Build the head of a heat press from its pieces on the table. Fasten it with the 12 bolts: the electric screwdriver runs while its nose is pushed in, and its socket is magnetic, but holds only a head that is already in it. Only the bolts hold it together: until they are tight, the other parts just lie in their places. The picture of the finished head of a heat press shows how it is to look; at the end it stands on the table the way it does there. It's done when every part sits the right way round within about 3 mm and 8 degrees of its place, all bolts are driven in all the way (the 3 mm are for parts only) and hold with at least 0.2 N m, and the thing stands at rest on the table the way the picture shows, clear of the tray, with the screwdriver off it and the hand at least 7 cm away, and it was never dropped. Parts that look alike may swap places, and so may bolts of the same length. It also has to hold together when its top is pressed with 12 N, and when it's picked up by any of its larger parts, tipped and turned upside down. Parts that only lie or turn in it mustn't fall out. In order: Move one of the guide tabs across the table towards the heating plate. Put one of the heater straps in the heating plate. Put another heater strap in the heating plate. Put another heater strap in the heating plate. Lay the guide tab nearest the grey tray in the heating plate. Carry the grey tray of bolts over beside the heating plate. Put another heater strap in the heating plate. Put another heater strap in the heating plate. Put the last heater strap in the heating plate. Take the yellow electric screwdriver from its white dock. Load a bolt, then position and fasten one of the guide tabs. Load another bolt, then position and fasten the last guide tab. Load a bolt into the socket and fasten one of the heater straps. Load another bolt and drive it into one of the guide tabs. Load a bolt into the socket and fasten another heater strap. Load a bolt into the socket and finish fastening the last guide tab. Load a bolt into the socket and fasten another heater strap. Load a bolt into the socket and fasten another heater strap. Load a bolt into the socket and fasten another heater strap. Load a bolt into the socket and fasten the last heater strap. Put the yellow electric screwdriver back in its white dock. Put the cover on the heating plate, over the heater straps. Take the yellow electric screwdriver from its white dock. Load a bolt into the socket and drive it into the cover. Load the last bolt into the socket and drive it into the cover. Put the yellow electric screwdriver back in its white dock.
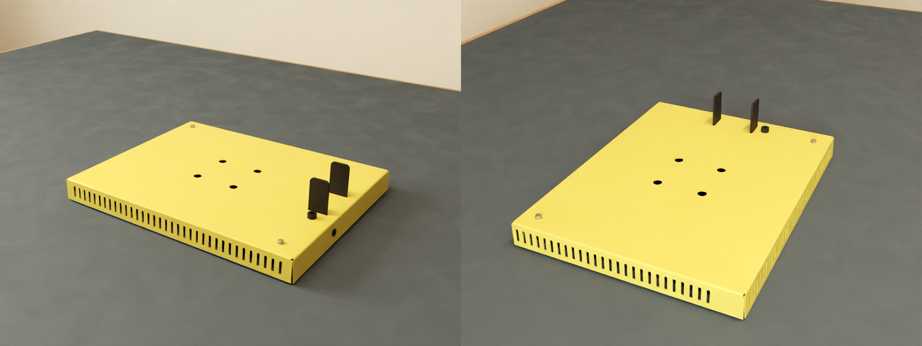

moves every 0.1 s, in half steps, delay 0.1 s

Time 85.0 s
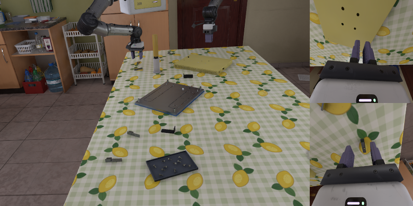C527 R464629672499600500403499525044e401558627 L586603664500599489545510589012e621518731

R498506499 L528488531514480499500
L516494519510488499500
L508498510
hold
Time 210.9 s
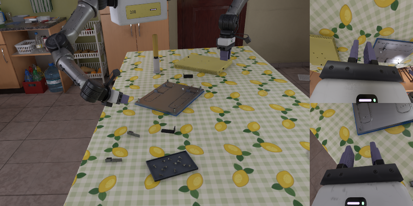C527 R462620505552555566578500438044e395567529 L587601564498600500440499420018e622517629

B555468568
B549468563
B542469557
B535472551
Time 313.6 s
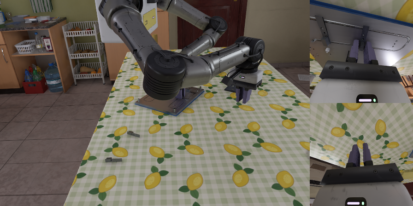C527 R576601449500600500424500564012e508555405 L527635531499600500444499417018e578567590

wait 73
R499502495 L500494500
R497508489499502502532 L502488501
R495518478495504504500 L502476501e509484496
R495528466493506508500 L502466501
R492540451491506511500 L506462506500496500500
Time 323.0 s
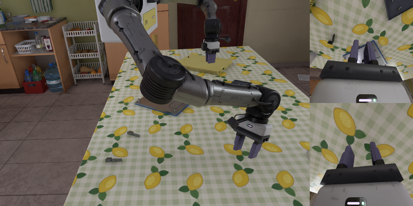C527 R569629413474594478436500577044e507559406 L572606575499600499523499403018e572535653

L550480549500474500500
L533486534500482500500
L522490522501488498500
L510494511
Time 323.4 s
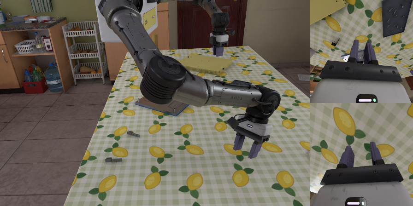C527 R569629413474594478436500577044e507559406 L583601585499600499542499409018e565530661

L505498503500498500500
L500500500
hold
hold
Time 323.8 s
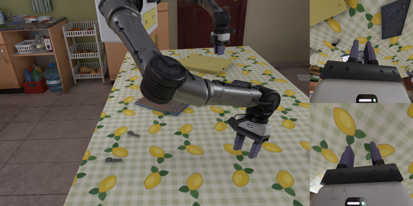C527 R569629413474594478436500577044e507559406 L584601587500600499544499410018e565530662

hold
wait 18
B500501496
B499505486
B497510473
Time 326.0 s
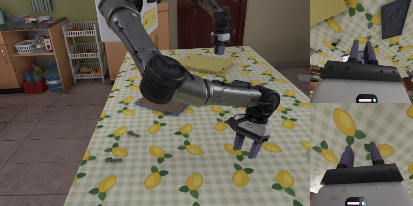C527 R569629413474594478436500577044e506559406 L584601586500600499544499410018e565530662

B496515460
B495519449
B494523439
B492525431
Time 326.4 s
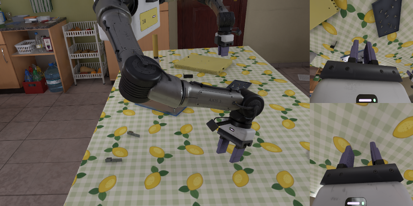C527 R552629409471594482446500584044e492559409 L589601579500600499532499405018e577530658

B489527425
B487528422
B486528420
B484526421
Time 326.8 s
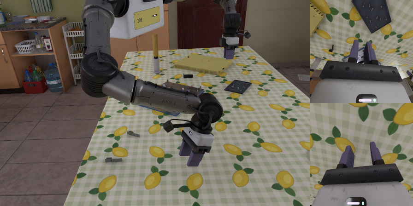C527 R519629408468594489466500594044e462559421 L593601566499600499511499401018e598530645

B483524424
B484521430
B485518438
B486515447
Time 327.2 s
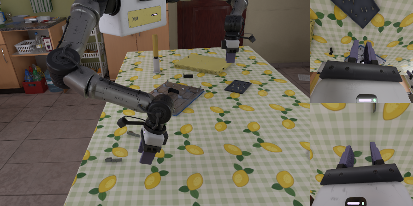C527 R485630414466594496487500599044e432559439 L591601552499600499489499401018e614530628

B488511458
B492507470
B496504483
hold
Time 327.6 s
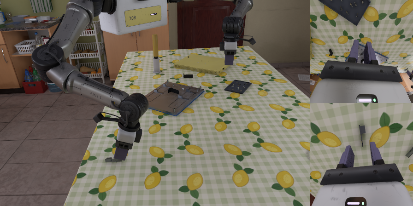C527 R467630420466594500498500600044e415559453 L587601546499600499478499402018e620530617

hold
hold
hold
hold
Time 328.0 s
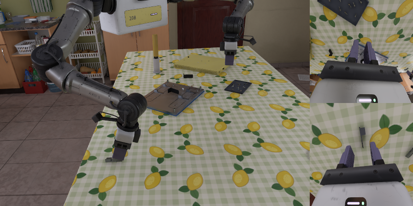C527 R467629420466594500498500600044e414559454 L588601545499600499478499403018e620530616

hold
hold
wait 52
R500504500500500500471
R499516502
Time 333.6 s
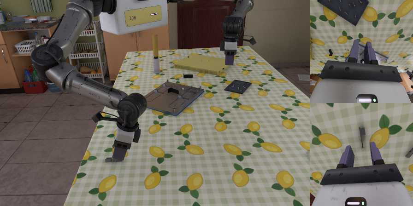C527 R467629420466594500498500600044e414559454 L588601545499600499478499403018e620530616

R496526502
R496530502
R497528501
R499520502
